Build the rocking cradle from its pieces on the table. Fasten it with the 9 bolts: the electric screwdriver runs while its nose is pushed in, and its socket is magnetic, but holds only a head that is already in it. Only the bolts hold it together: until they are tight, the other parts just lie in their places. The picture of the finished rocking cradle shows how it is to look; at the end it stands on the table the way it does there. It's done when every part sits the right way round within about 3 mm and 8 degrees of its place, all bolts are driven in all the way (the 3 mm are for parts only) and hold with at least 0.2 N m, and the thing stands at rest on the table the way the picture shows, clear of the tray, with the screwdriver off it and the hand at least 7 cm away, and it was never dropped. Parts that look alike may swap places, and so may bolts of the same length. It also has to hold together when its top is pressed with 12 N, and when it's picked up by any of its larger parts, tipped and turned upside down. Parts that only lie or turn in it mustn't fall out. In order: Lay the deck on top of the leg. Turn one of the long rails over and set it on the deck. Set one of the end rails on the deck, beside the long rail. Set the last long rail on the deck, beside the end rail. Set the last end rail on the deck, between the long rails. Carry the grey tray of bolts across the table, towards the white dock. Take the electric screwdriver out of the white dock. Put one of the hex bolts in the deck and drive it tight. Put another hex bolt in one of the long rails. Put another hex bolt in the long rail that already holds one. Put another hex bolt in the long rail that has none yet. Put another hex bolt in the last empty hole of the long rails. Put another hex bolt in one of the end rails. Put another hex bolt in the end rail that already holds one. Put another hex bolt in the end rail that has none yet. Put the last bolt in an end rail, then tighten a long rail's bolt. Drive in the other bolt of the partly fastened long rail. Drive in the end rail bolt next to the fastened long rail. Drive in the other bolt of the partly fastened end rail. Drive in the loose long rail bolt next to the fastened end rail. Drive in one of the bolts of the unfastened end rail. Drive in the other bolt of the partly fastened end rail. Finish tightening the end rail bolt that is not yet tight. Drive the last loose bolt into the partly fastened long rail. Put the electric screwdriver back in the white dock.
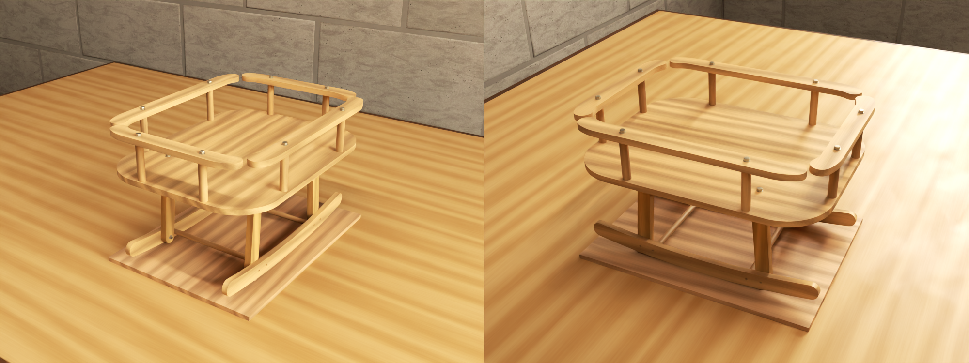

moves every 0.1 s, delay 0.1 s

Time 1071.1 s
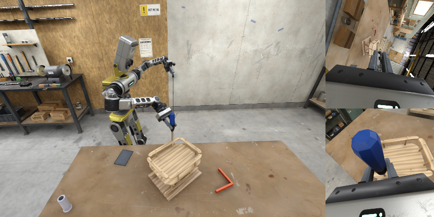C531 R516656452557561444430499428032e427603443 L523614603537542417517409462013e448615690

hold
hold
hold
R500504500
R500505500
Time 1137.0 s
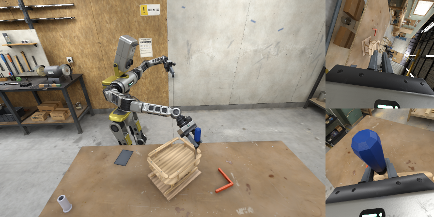C531 R549654411557561444430500429032e447610453 L523614603537542417517409461013e448615690

R498501501
hold
hold
hold
hold
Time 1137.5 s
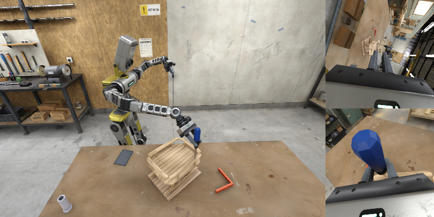C531 R548654411557560444430500429032e446610453 L523614603537542417517409462013e448615690

hold
hold
hold
hold
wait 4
R500502500
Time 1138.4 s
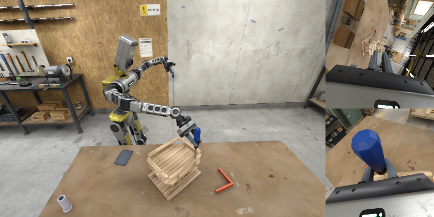C531 R548654411557560444430500429032e446610453 L523614603537542417517409462013e448615690

hold
R500503500
hold
R500503501
R500504501
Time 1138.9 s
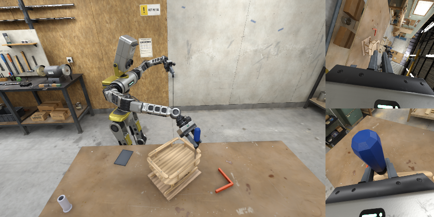C531 R548655411557560444430500429032e446610453 L523614603537542417517409462013e448615690

R499504500
R500504500
R500505499
R500505500
R500506500
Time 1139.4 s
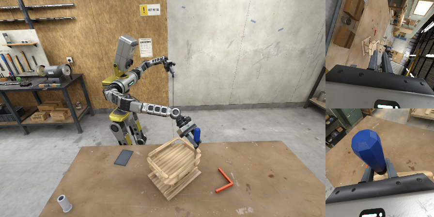C531 R548655411557560444430500429032e446610453 L523614603537542417517409462013e448615690

hold
hold
hold
hold
hold
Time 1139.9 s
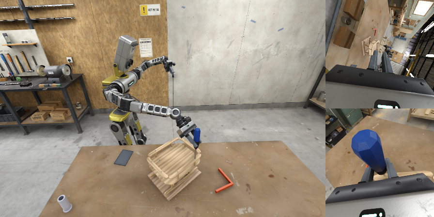C531 R548655411557560444430500429032e447610453 L523614603537542417517409462013e448615690

hold
hold
hold
R501505500
hold
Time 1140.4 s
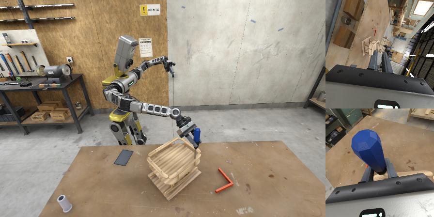C531 R548655411557560444430500429032e447610453 L523614603537542417517409462013e448615690

hold
hold
hold
hold
hold
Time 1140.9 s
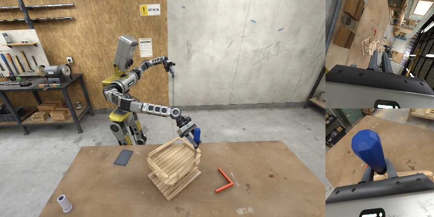C531 R548655411557561444430500429032e447610453 L523614603537542417517409462013e448615690

hold
hold
hold
hold
hold
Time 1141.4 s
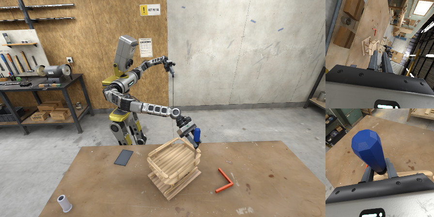C531 R548655411557561444430500429032e447610453 L523614603537542417517409462013e448615690

R501504500
R501503499
R501502499
R501501500
R500500500
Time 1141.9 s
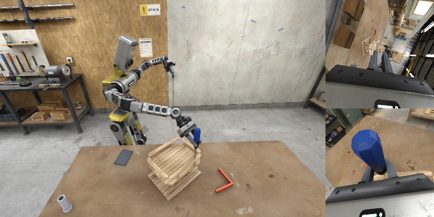C531 R548655411557561444430500429032e447610453 L523614603537542417517409462013e448615690

R500499499
R500499499
R500499499
hold
R501500500
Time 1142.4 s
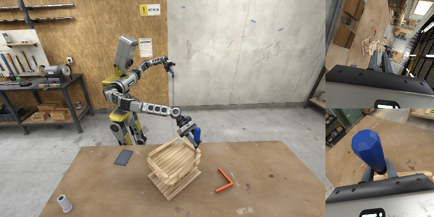C531 R548654411557561444430500429032e446610453 L523614603537542417517409462013e448615690

R500501500
R500502500
R501503500
R501504500
R501504500
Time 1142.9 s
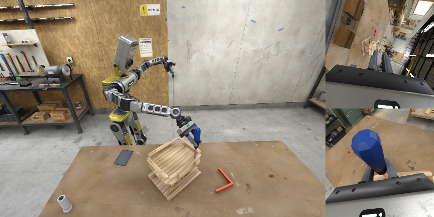C531 R548654411556561444430500429032e447610453 L523614603537542417517409462013e448615690

R501504500
R501505501
hold
R500505501
R500506500
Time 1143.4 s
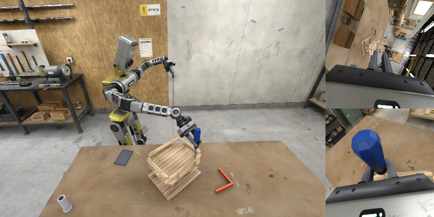C531 R548655411556561444430500429032e447610453 L523614603537542417517409462013e448615690

hold
hold
hold
hold
hold
